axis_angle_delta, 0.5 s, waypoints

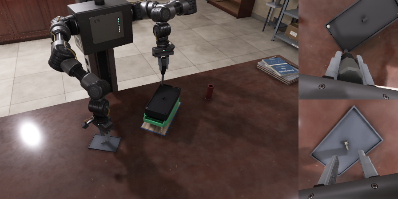R 656 -293 43, 0 1 -100, -96 -27 0, 42. L 536 150 243, 23 -6 -97, -23 -97 1, 29. Base. Camera 1420 -507 922, -65 41 -64, 54 84 0

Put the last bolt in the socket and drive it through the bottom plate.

right position: 0.0 0.0 0.0
left position: 0.0 0.0 1.6; rotation: -0.24 -0.97 0.07 0.6; gripper: 0.0
base: 0.0 0.0 0.0
